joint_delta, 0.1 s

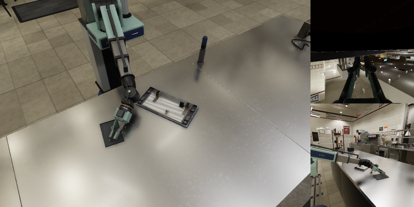R joints 16 74 102 102 -72 -39 -93, 778 -344 790, 50 -76 -40, 83 55 -1, 10. Torso joints 580. Base. Camera 1359 -471 1647, -56 36 -74, 55 84 -1

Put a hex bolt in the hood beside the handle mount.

R503499499499500513496500
